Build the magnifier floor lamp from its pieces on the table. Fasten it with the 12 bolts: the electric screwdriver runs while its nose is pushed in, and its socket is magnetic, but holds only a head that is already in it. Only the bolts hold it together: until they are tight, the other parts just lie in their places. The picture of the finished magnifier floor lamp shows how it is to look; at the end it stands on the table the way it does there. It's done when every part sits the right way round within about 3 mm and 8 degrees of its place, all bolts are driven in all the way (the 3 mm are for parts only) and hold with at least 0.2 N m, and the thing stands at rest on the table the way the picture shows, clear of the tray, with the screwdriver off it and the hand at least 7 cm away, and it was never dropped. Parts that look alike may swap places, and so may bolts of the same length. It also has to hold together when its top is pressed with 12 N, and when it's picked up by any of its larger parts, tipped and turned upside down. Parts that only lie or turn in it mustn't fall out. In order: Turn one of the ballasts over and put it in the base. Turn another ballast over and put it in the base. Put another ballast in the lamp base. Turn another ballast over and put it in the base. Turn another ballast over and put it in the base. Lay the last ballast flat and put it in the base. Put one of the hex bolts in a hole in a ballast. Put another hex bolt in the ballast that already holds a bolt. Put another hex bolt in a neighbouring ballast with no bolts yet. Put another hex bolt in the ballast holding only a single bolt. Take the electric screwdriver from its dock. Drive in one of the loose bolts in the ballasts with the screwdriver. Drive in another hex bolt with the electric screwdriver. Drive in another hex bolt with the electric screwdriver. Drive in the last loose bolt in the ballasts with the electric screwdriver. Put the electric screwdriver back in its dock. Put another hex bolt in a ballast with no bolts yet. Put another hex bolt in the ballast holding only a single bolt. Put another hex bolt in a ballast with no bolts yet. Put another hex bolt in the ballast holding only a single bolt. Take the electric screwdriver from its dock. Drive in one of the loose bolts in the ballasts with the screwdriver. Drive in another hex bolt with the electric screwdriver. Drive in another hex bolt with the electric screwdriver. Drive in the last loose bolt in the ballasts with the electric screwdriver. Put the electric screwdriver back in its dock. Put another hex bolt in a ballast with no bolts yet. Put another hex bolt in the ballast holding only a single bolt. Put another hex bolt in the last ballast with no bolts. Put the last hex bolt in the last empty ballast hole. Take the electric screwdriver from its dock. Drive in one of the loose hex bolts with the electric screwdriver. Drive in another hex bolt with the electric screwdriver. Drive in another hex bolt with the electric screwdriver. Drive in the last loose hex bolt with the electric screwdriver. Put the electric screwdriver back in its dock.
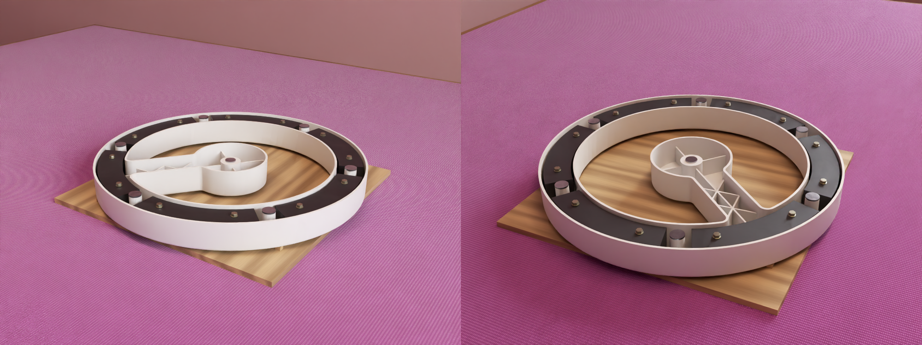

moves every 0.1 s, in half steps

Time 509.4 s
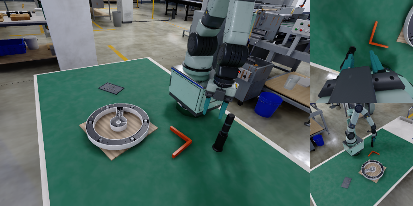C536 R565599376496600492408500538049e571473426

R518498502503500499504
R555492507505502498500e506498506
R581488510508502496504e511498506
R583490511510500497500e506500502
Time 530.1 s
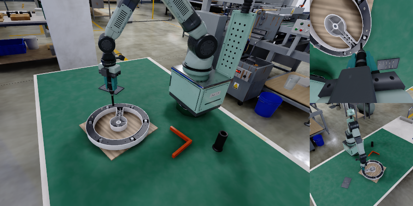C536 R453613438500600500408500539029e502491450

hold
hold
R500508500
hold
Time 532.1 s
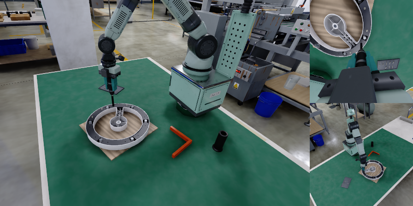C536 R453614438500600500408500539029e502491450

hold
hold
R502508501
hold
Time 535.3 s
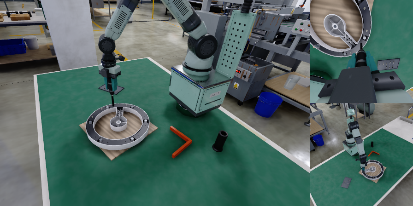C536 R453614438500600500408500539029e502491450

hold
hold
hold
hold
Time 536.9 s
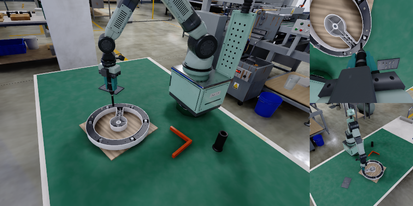C536 R453613438500600500408500539029e502491450

R513478500
R533474503
R554480505
R570490506
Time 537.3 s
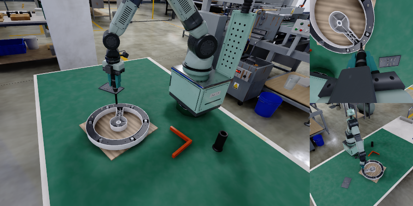C536 R460609439500600500408500539029e508486450

R570498506
R556500505
R535498502
R515498501
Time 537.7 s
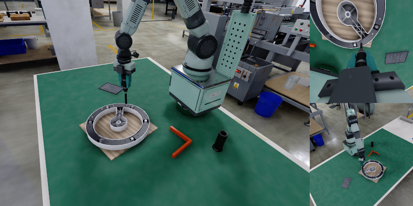C536 R471609440500600500408500539029e514481451

hold
hold
hold
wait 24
R500502500
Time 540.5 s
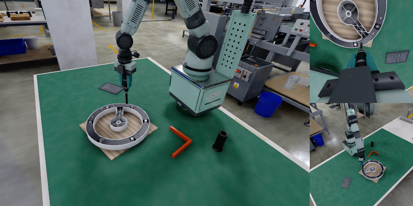C536 R472609440500600500408500539029e514481451

R500506500
R500508500
R502508501
R502508501
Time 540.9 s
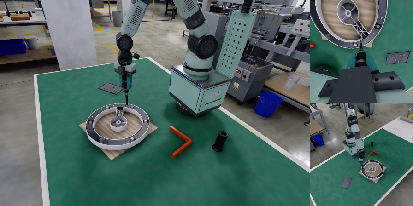C536 R472611440500600500408500539029e512482451

R500506500
R499504502
R499506502
hold
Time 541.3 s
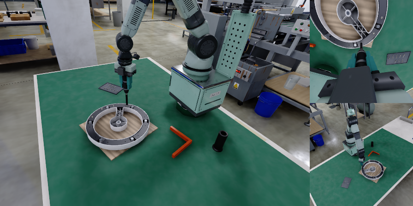C536 R472612440500600500408500539029e512483451

R500506500
R500506500
hold
R500506500
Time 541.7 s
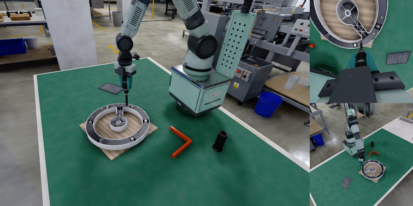C536 R472612440500600500408500539029e512483450

hold
hold
hold
hold
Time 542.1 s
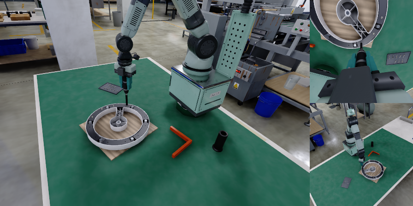C536 R472612440500600500408500539029e511483450

R500506500
hold
hold
hold
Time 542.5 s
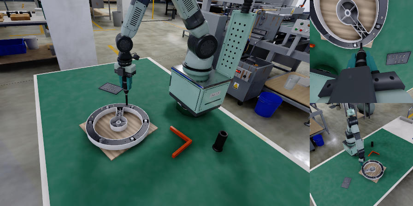C536 R472612440500600500408500539029e511483450

hold
hold
R500506500
hold
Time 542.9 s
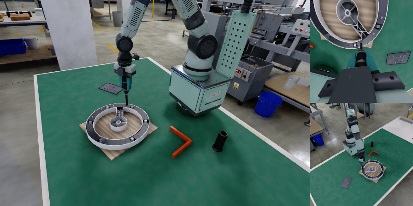C536 R472612440500600500408500539029e511483450

hold
hold
hold
hold
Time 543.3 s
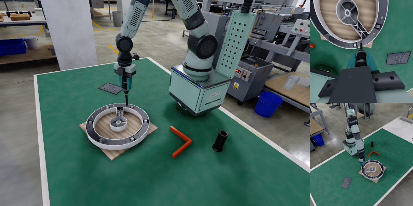C536 R472612440500600500408500539029e511483450

hold
hold
hold
hold
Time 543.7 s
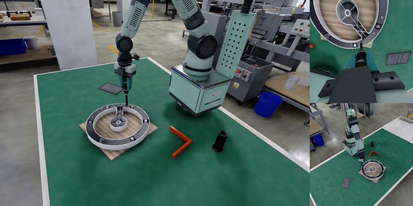C536 R472613440500600500408500539029e511483450

hold
hold
hold
hold
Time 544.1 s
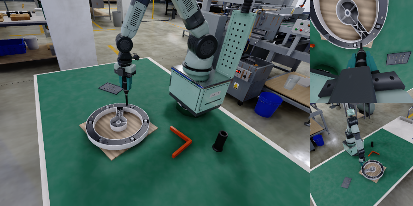C536 R472613440500600500408500539029e511483450

hold
hold
R500506500
R502508501
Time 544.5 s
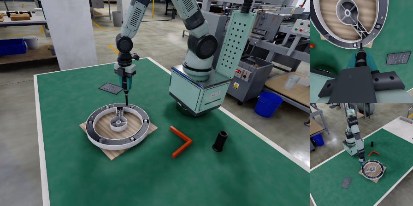C536 R472613440500600500408500539029e511483450

hold
hold
R500506500
hold
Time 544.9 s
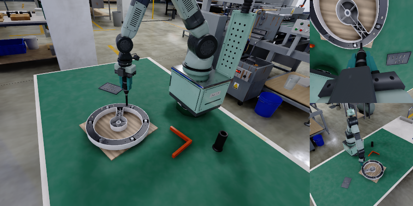C536 R472613440500600500408500539029e511483450

hold
hold
hold
hold
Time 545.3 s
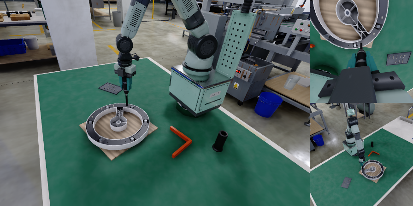C536 R472613440500600500408500539029e511483450

hold
R500506500
hold
R502506501
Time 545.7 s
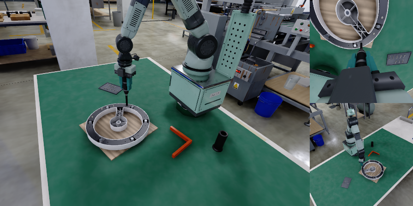C536 R472613440500600500408500539029e511484450

R502506501
hold
R500506500
hold
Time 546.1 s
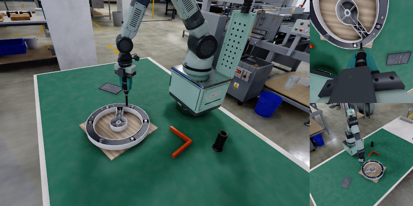C536 R472613440500600500408500539029e511484450

hold
hold
R502506501
hold
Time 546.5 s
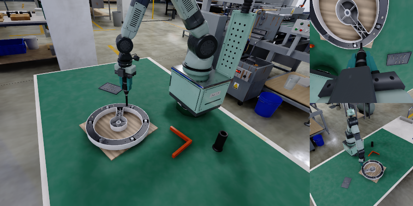C536 R472614440500600500408500539029e510484450

R500506500
R500506500
hold
hold
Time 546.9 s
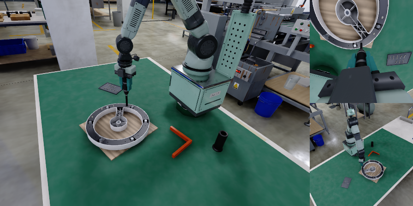C536 R472614440500600500408500539029e510484450

R500506500
hold
hold
R502506501
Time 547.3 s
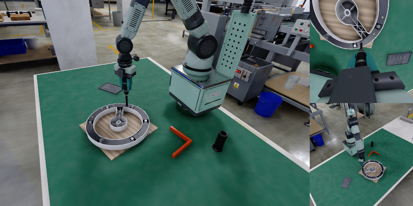C536 R472614440500600500408500539029e510484450

hold
hold
R500506500
hold
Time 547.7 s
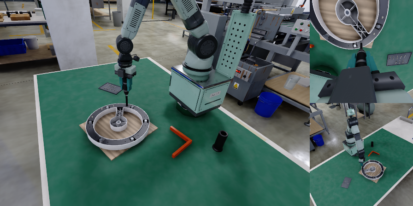C536 R472614440500600500408500539029e510484450

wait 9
R500504500
R500500500
R500494500
R500486500
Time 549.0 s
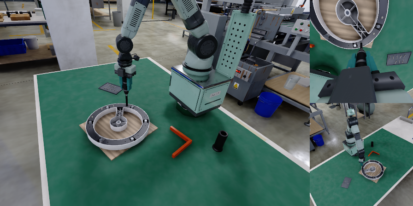C536 R472613440500600500408500539029e511484450

R495480496
R483476488
R468480476
R453488466
